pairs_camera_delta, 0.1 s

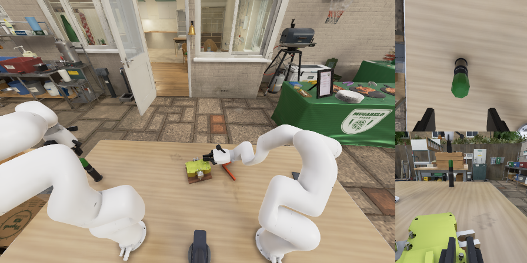R 60 176 885, -99 10 6, -2 -66 75, 13. L -658 107 690, -1 75 66, 100 -4 6, 60. Camera 816, 0 -75 -66

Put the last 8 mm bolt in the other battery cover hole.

R: grip=+9
